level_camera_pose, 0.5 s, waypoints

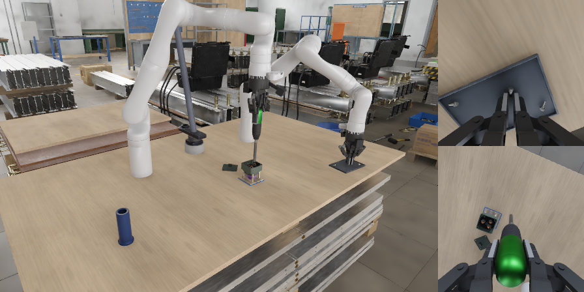R 143 327 1072, 1 100 -1, -50 0 -86, 32. L 631 617 1334, 0 100 -2, 99 0 15, 6. Camera 645, 0 38 92, 100 -1 0
R536582518501600499450500414032 L658654584500600498599500515006

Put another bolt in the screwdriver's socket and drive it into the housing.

R536582518501600499450500414023 L658655585500600498599500515008
